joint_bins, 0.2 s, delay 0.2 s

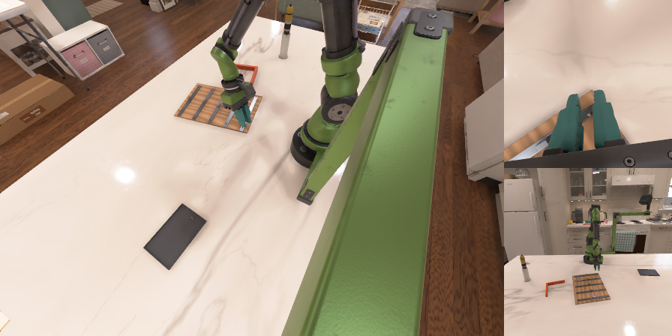R joints -19 19 -15 127 -4 62 -8, 259 44 55, -30 6 -95, 23 97 -1, 17. Camera 12 442 530, 24 -44 -87, -88 -48 0

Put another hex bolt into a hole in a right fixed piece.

128 151 134 103 101 166 99 45
